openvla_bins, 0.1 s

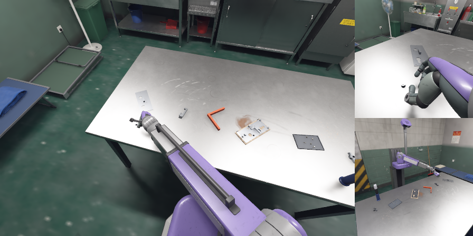R -235 25 1036, -50 45 74, 12 -81 57, 10, tips 18 27 104, 18 68 105, 7 36 87, -9 32 78, -19 32 70. Base. Head 17 55. Camera 894, 0 -57 -82

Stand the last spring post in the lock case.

127 129 129 128 128 128 28 128 128 128 128 128 128 128 128 128 128 128 128 128 128 128 128 128 128 128 128
